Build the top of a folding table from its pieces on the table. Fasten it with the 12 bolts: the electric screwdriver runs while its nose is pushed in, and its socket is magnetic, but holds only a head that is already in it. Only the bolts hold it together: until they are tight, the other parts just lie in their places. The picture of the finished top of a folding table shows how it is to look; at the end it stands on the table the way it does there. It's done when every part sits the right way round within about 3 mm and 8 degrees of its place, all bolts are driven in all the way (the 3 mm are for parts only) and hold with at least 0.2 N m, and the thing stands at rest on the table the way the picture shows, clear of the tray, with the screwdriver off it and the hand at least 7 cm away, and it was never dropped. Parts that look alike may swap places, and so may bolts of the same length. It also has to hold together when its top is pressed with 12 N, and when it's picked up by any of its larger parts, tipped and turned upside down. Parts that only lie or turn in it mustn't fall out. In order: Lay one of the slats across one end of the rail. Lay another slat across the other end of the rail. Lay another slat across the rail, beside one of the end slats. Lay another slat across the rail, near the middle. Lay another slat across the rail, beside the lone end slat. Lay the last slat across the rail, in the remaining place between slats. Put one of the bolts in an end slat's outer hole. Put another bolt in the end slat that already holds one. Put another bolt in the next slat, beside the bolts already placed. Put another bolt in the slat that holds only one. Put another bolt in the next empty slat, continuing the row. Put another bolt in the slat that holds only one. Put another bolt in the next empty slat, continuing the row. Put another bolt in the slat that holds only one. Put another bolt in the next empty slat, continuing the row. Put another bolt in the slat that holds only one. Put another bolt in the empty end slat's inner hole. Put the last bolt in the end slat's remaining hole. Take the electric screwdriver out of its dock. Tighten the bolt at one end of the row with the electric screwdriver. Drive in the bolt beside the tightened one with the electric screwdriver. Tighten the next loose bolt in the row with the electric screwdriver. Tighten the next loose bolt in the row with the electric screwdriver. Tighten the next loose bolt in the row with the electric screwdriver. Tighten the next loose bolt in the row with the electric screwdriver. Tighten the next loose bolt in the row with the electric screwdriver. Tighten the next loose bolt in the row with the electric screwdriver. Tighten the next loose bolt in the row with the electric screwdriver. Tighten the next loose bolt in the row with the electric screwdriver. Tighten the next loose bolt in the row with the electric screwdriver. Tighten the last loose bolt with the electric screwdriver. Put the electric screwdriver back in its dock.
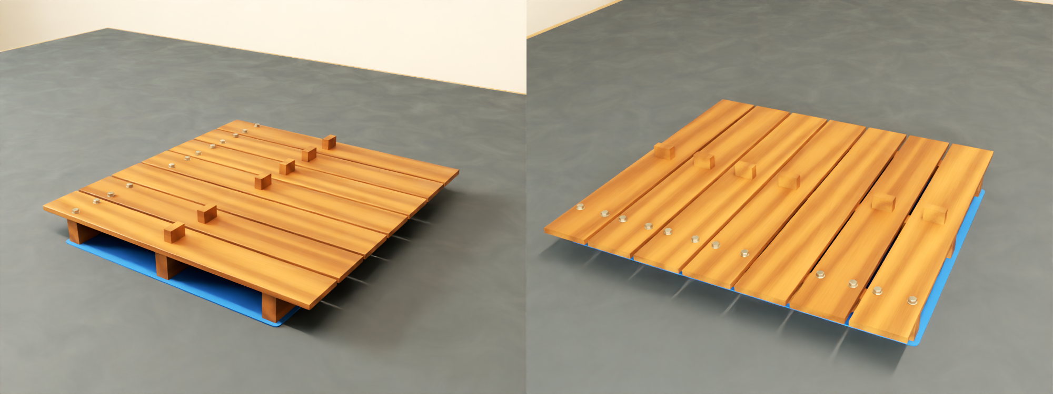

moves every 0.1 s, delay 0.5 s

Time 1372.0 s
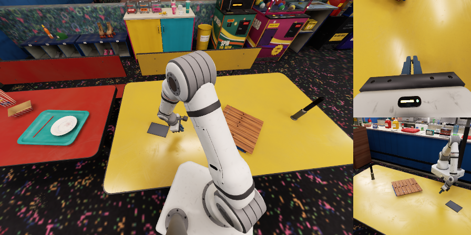C555 R514676352551586506491512401006e508544314 E522555

R546499499499499481500
R547501499499499480500
R548503499499499480500
R545505498499499481500
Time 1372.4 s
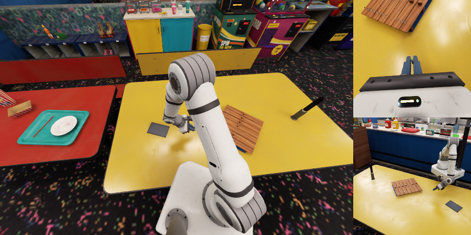C554 R533674351572569507497513401006e509548319 E522555

R540508498499499483500
R530511499499499487500
R520514499500499492500
R510512499500500496500
